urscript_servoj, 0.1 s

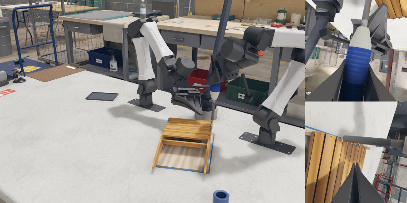R joints 76 -13 146 -10 111 93, 174 76 105, 53 68 -51, 17 50 85, 3. L joints 27 -36 118 74 31 -64, 145 115 227, -20 -86 -47, 97 -25 3, 37. Camera 1151 657 618, -71 -59 -38, -64 77 -2
servoj([1.3237, -0.2192, 2.5445, -0.1815, 1.9289, 1.6182]) # right
rq_move(246) # right
servoj([0.4775, -0.6359, 2.0597, 1.2890, 0.5395, -1.1134]) # left
rq_move(129) # left

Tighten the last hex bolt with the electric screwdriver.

servoj([0.4775, -0.6525, 2.0597, 1.2893, 0.5395, -1.1195]) # left
rq_move(163) # left
